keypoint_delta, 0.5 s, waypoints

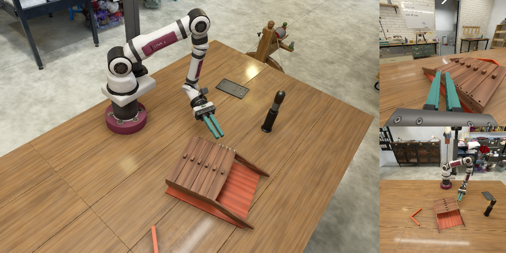R 169 728 666, 45 17 -87, -89 10 -44, 10. Camera 829, 6 72 69, 100 -8 0

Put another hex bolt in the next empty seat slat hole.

R549507590438489468446523492
